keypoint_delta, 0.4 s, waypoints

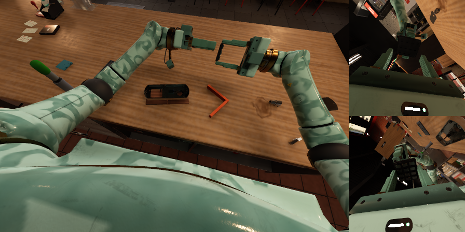R 164 274 362, -95 4 31, -16 80 -58, 53. L 128 263 383, 95 -3 -30, 26 60 76, 73. Base. Camera 506, 0 91 41, 100 0 0

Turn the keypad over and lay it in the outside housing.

R500500500499508494502492506 L517500494501499500501499500
